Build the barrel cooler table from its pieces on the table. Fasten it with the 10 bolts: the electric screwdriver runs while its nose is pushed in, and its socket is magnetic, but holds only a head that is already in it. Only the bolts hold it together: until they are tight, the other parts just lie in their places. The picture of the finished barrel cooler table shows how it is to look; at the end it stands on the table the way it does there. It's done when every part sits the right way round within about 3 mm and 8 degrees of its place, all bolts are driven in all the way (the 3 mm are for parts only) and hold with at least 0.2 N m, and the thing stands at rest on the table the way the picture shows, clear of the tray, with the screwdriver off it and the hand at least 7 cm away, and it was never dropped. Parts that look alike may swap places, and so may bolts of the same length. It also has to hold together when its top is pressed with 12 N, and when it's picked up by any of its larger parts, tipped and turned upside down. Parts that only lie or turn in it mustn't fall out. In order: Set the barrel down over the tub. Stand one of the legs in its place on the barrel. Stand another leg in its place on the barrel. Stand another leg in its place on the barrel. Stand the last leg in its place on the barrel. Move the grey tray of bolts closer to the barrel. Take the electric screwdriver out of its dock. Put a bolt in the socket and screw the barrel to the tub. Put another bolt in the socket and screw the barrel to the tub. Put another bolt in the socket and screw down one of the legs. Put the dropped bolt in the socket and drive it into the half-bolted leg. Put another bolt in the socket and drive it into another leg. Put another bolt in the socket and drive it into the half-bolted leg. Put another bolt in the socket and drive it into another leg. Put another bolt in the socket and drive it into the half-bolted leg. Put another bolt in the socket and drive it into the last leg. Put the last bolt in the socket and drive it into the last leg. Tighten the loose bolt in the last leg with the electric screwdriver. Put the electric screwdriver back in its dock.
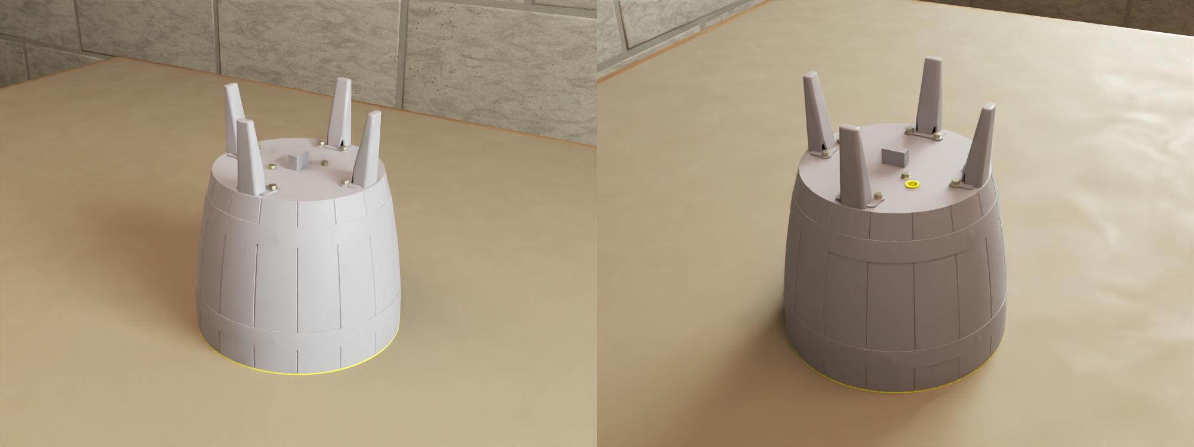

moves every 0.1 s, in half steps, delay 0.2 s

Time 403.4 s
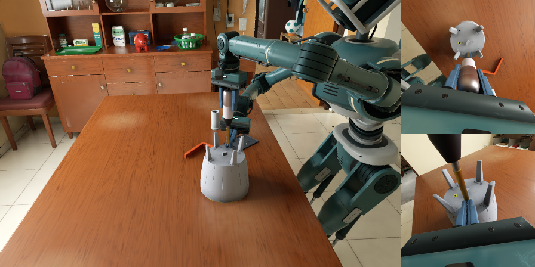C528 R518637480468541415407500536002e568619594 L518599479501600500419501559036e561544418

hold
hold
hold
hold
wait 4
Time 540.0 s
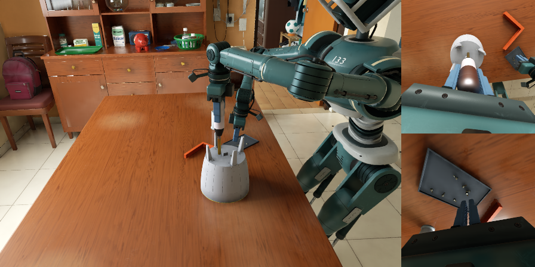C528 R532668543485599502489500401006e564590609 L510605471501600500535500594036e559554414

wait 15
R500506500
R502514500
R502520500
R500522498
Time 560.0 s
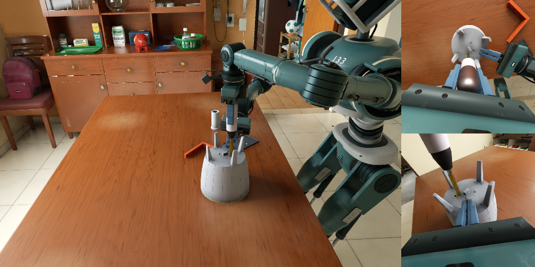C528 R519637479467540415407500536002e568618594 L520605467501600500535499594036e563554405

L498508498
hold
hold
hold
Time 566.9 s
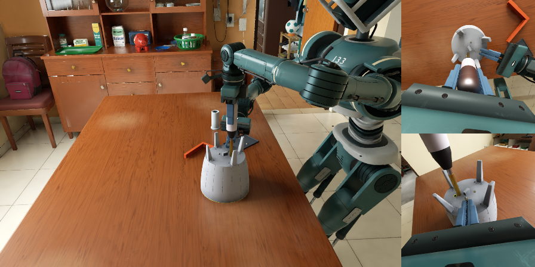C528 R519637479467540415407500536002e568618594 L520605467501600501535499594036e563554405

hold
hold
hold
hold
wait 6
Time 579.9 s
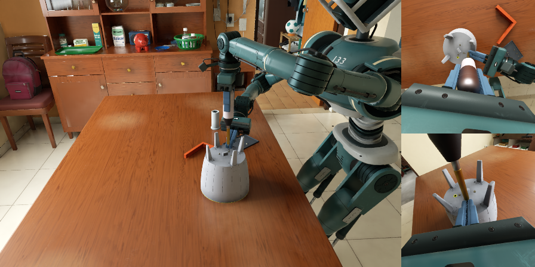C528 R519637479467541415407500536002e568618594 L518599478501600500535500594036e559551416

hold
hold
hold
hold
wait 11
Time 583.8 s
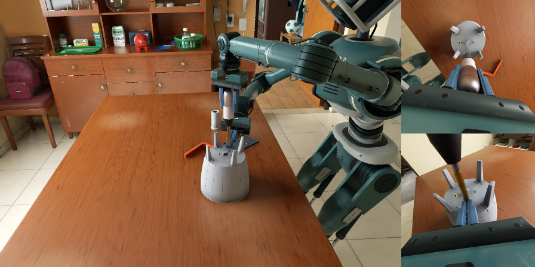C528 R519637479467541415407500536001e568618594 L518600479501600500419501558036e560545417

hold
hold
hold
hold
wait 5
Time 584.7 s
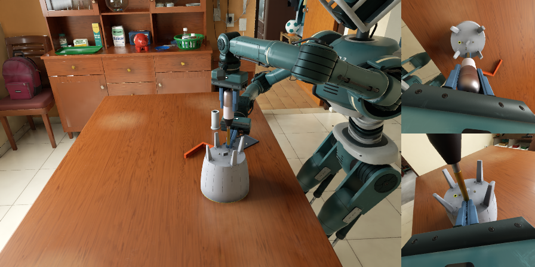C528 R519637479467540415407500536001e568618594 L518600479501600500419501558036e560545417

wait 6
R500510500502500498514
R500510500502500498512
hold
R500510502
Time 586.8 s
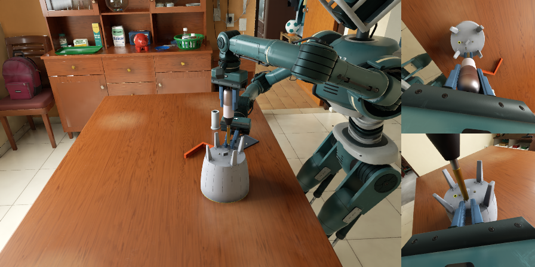C528 R519637479467540414407500536013e568618594 L518598479501600500424501566036e560545417

L500498500502560500500
R500510502504500499500 L500498498500560500500
L500498500500546500500
L500498500500530500500
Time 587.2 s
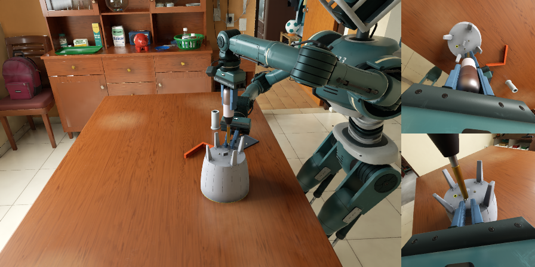C528 R519637479467540414407500536013e568618594 L518598479501600500452500588036e560546417

L498500500502530502500e502498500
L498500500502542502500
L500498498500552500500
L499498496500556500500
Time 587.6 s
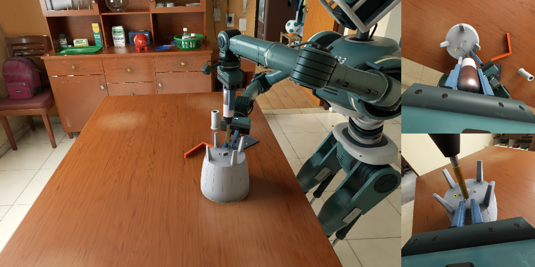C528 R519637479467540414407500536013e568618594 L518598479501600501478499598036e560547416

L500498498500554500500
L502498500500550500500
L502492500500540500500
L500488500500530500500
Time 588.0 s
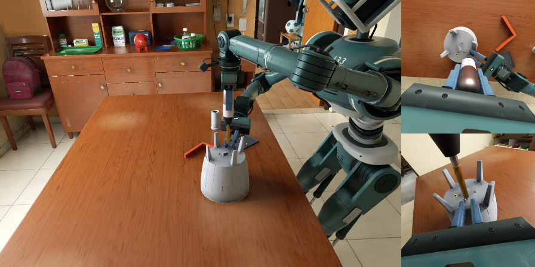C528 R519637479467540415407500536013e568618594 L518598478501600500517500599036e560549416

L498484498500516500500
L498486500
L500490500
hold
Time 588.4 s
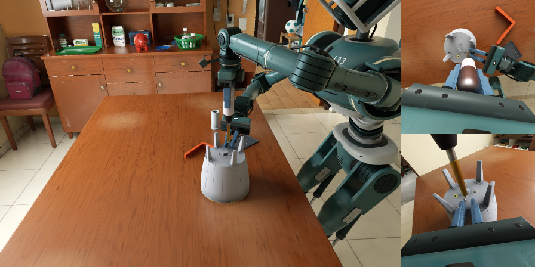C528 R519637479467540415407500536013e568618594 L518595478501600500535500594036e559549416

hold
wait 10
L497490497
L496480489
L491462477
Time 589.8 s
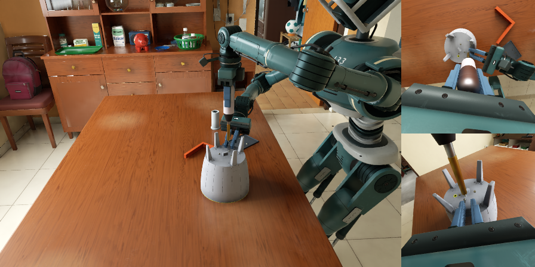C528 R519637479467540415407500536013e568618594 L519595478501600500535500594036e559548416

L488442462
L486434444
L489440422
L496458405
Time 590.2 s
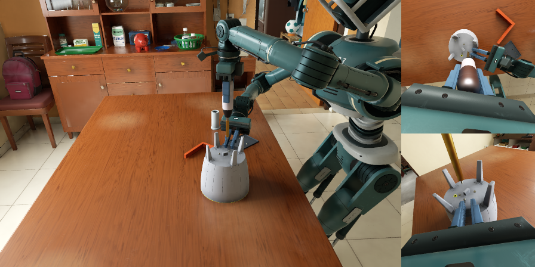C528 R519637479467540414407500536013e568618594 L517588474501600500535500594036e561546415

L500478396
L504494395e540508438
L506498396
L506498394e548496447
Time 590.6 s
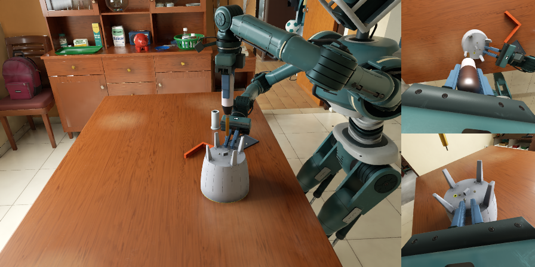C528 R519637479467540415407500536013e568618594 L516579455501600500535500594036e567545405

L506498392
L506496392
L506498392
L503498399
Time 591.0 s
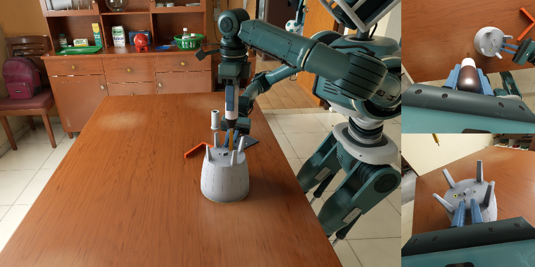C528 R519637479467540415407500536013e568618594 L517578433501600500535500594036e576546393

L503498409500500500500e530506477
L502498426
L502496440
L499498457
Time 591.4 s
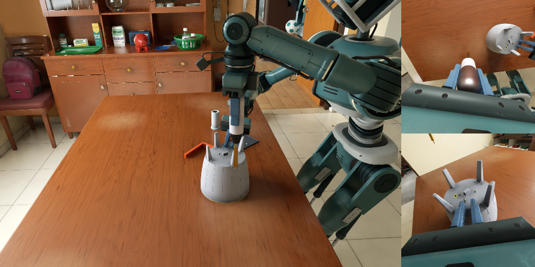C528 R519637479467540414407500536013e568618594 L518579409501600500535500594036e585549386

L498500474
L497500488
hold
hold
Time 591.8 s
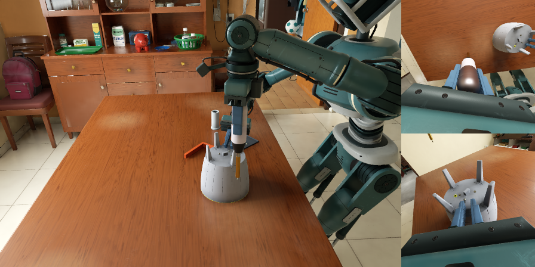C528 R519637479467540415407500536013e568618594 L518578401501600500535500594036e586549385

L500498500
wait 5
R500508502
R501502504
R502494510
R509488525
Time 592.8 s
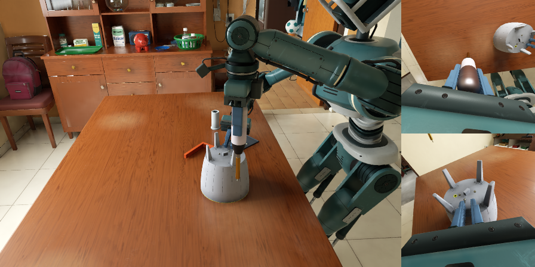C528 R519637479467540415407500536013e568618594 L518579401501600500535500594036e586550384

R515482540
R522474553e518472553
R522466555503500497500
R514464538519500492500
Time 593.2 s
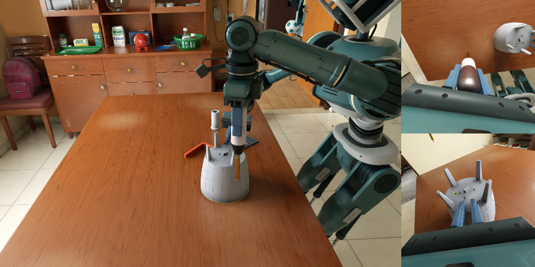C528 R521635485468542415407500536013e571615601 L517579401501600500535500594036e586550384

R507470515534500487500
R498478490546500484500
R495486477553500480500
R492488473557500478500
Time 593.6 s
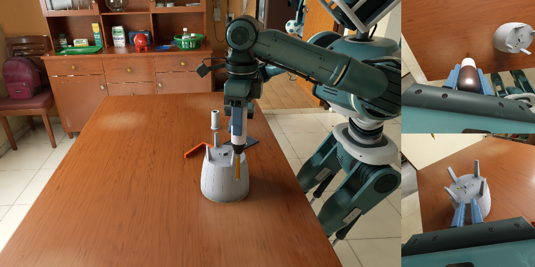C528 R524628491471557423407500536013e565606601 L517579401501600500535500594036e586550384

R492486473557500478500
R495486475555500480500
R495486477555500480500
R495486478553500480500
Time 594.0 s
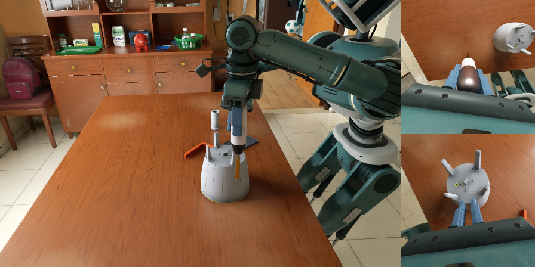C528 R522625486482586452407501536013e550592580 L517579401501600500535500594036e586549384

R498484480548500484500
R499486484540500487500
R497488488530500489500
R498492492519500492500
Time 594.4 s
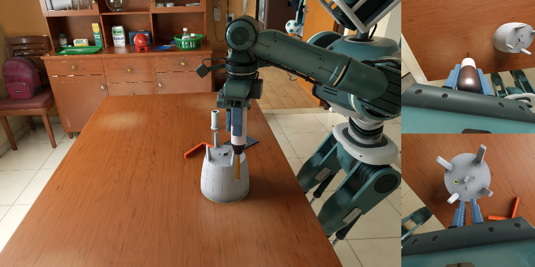C528 R521622481495599486407501536013e545580557 L517579401501600500535500594036e586550384

R499496494511500496500
hold
hold
hold
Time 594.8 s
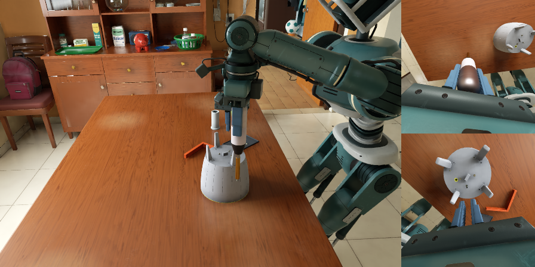C528 R521621479501600499407501536013e546577550 L517579401501600500535500594036e586550384

R500498502500500500500
hold
R500500500
hold
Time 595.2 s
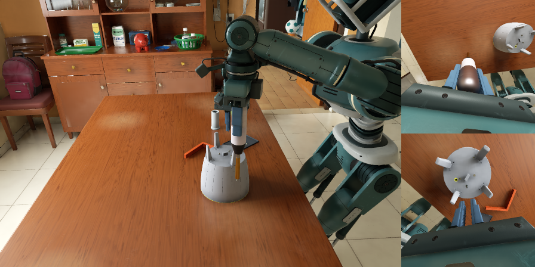C528 R521621479501600500407501536013e546577549 L517579401501600500535500594036e586550384

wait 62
R500502500502498500496
R499506496508496498500
R496516493513494495500
R495530487519490494500
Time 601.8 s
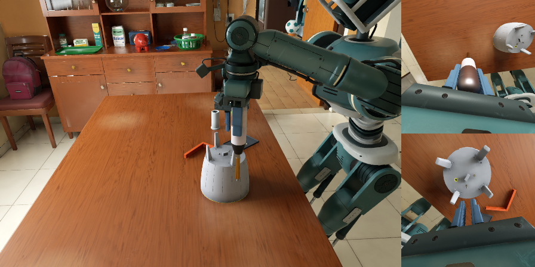C528 R521621479501600501406501535008e546577548 L517579401501600500535500594036e586550384

R496540489521488493500
R498540492514492497500
R500536498
R500526500
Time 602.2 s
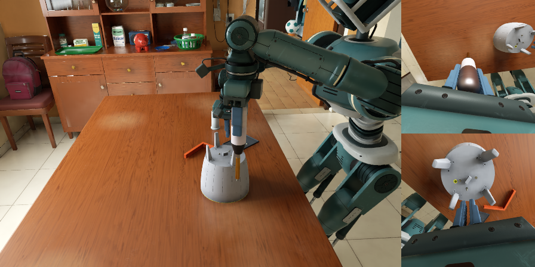C528 R520628477505599514404501528008e549578537 L517579401501600500535500594036e586550384

R500516500500500500500
R500506500
hold
hold
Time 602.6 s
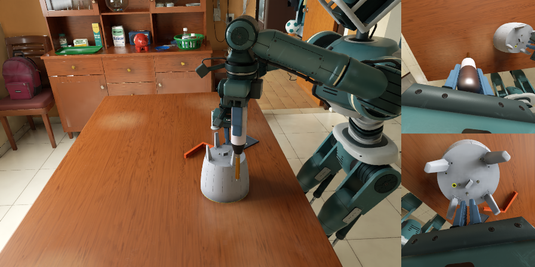C528 R520633477505599515404501528008e549580536 L517579401501600500535500594036e586550384

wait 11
R500502500
R500510502500498500500
R502520502500496500500
R500524502500496500500
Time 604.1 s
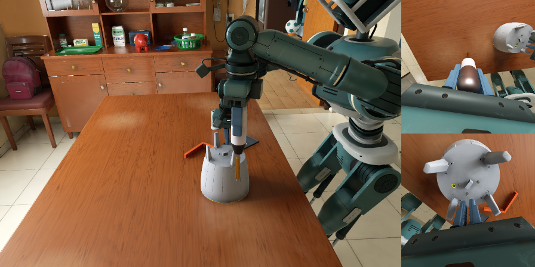C528 R520633477505599515404501528008e549580537 L517579401501600500535500594036e586550384

R500524502500496500500
R500518502
R500514502
R500510500
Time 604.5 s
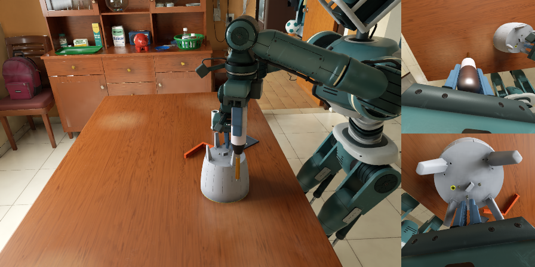C528 R520637477505599515403501525008e549582537 L517579401501600500535500594036e586550384

R500508500
R500506498
hold
hold
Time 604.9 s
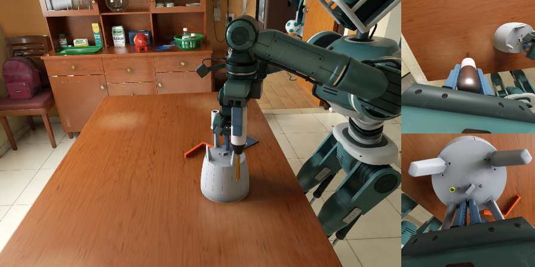C528 R520639477504599515403501525008e549583537 L518579401501600500535500594036e586550384

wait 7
R500504498
hold
R499502496
hold
R500502498
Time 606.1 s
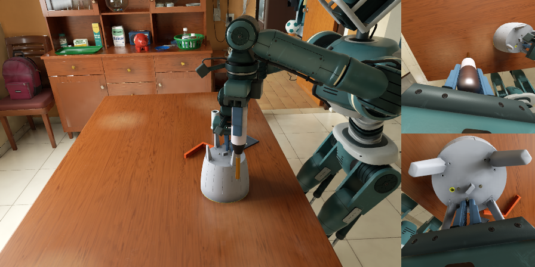C528 R520639477505599515403501525008e549583537 L518579401501600500535500594036e586550384

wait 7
R500502500500500500492
hold
hold
hold
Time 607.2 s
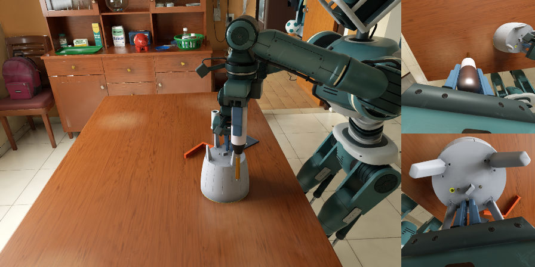C528 R520639477504599515403500525003e549583536 L517579401501600500535500594036e586550384

hold
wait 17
R502500500
R502488500
R500474500
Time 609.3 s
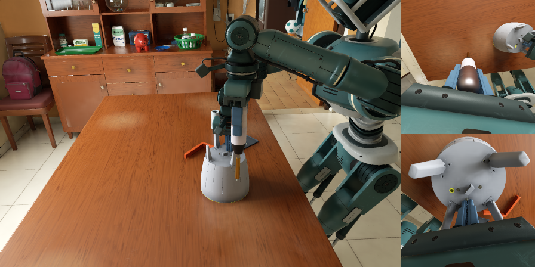C528 R520639477504599515403500525002e549583536 L518579401501600500535500594036e586550384

R500456500
R500446500
R500440502
R501444504494500501500
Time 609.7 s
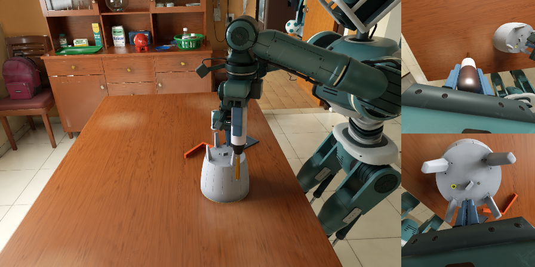C528 R520633477504599515403500525002e549580537 L517579401501600500535500594036e586550384

R502460510477502505500
R504480518461504510500
R507500523448506513500
R509512523442506515500
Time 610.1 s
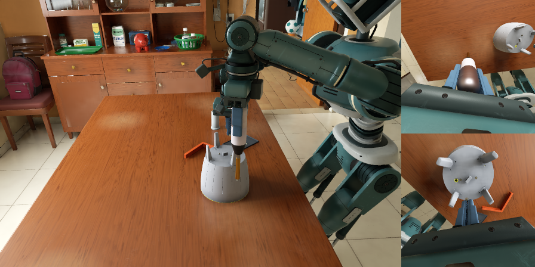C528 R520623478501600505403500526002e547576542 L518579401501600500535500594036e586550384

R507516523440506517500
R507514521442504517500
R507512521442504517500
R507512523441506519500
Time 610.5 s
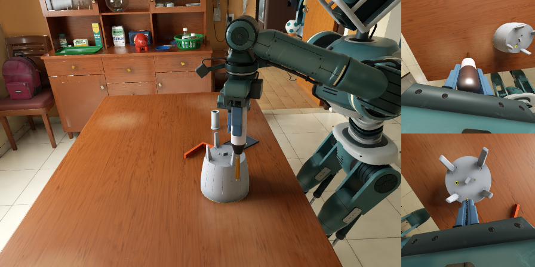C528 R521625483488593465405500530002e547585570 L517579401501600500535500594036e586550384

R507510525441506521500
R507508525443504520500
R505508522445504520500
R503510512452504516500
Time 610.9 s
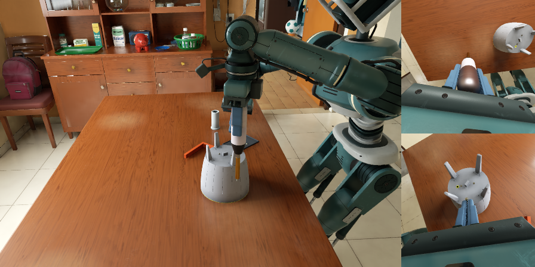C528 R523627488475568431406500534002e558600594 L517579401501600500535500594036e586550384

R496514489470504511500
R485518466485502507500
R483522457
R483524461
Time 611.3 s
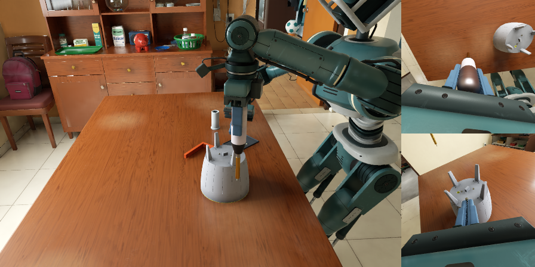C528 R522629488467543416407500537002e571612604 L518578401501600500535500594036e586550384

R487522470
R491520477
R497518486
R499516494
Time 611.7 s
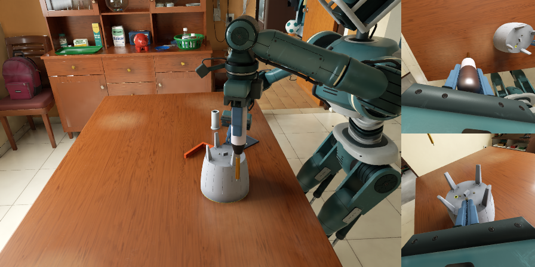C528 R519634481466541415407499537002e568616596 L517579401501600500535500594036e586550384

R500514498
R500510500
R500508500
R500508500
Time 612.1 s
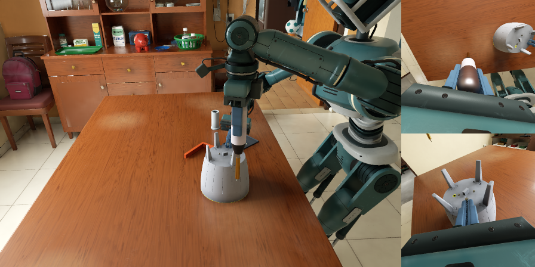C528 R518637479466541415407499537002e568618594 L517579401501600500535500594036e586550384

hold
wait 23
L499498506
L498498519
L496498540
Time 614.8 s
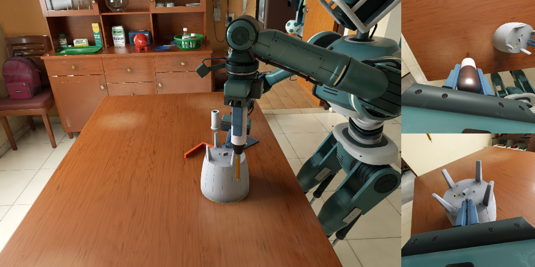C528 R518637479466540415407499537002e568618594 L518579401501600500535500594036e586550384

L495498564
L496498585
L496496597
L495496601e470480533
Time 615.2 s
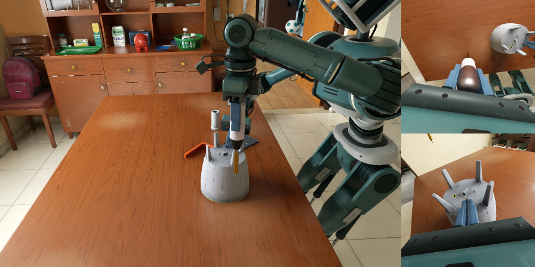C528 R518637479466540415407499537002e568618594 L517579409501600500535500594036e584549386

L494498604
L494498604
L494498604
L494498604
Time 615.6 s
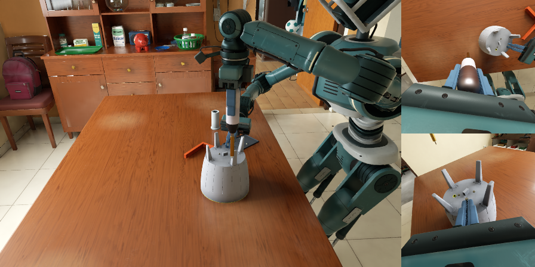C528 R518637479466540415407499537002e568618594 L516578433501600500535500594036e575545395

L494498604
L495500599
L497500589e473484555
L496504568
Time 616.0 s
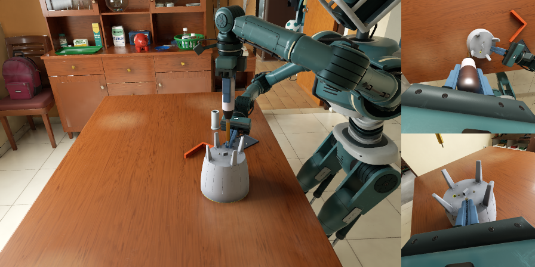C528 R518637479466540415407499537002e568618594 L515578455501600500535500594036e567542407

L498512547
L498518527
L500518510
L500510500
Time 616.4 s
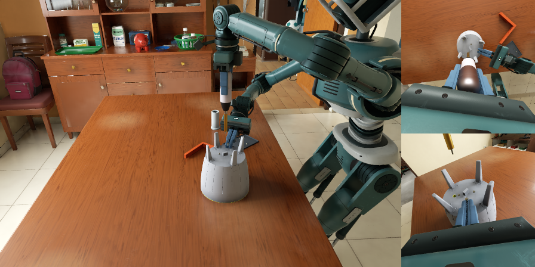C528 R518637479466540415407499537002e568618594 L515580468501600500535500594036e564541414

L500504498
L500500500
hold
hold
